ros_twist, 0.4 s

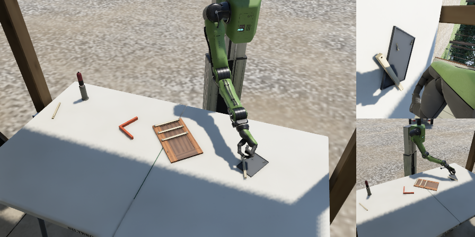R 697 -153 80, 66 -55 -51, 51 83 -24, 0, tips 18 39 106, 19 51 108, 7 43 69, -10 41 61. Base. Camera 1626 -645 1197, -75 13 -65, 18 98 -1

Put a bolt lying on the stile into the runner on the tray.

twist: {linear: {x: -0.002, y: -0.009, z: -0.001}, angular: {x: -0.01, y: 0.00, z: -0.02}}
gripper: {position: 0.000}
thumb: {thumb_x: 0.000, thumb_y: 0.000, thumb_z: 0.000}
index: {index_x: 0.000, index_y: 0.000, index_z: 0.000}
middle: {middle_x: 0.000, middle_y: 0.000, middle_z: 0.000}
ring: {ring_x: 0.000, ring_y: 0.000, ring_z: 0.000}
cmd_vel: {linear: {x: -0.048, y: -0.001}, angular: {z: 0.105}}
